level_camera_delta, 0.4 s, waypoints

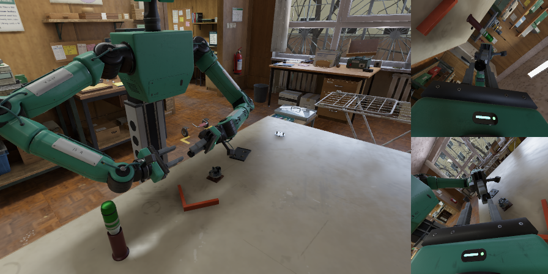R -112 413 696, 69 5 72, 57 57 -59, 39. L -59 428 740, -69 11 -71, 29 -86 -42, 25. Base. Camera 602, -1 45 89, 100 2 0

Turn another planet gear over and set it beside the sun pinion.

R450467517511507543500 L518530523543499464475 B500500500
